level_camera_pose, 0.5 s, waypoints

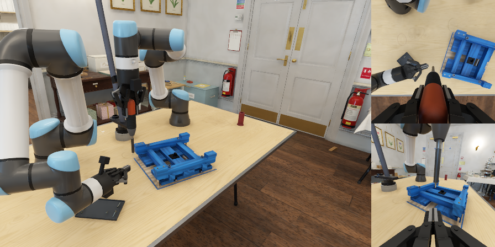R -215 515 756, 45 10 89, 89 -7 -44, 1. L -191 282 799, 1 100 0, 68 -1 74, 36. Camera 624, 1 38 92, 100 -4 0
R446629439545510589589493456001 L452570450501600500568499574036

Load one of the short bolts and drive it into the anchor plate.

R442629431528532590580440497009 L464566466501600500568499574001
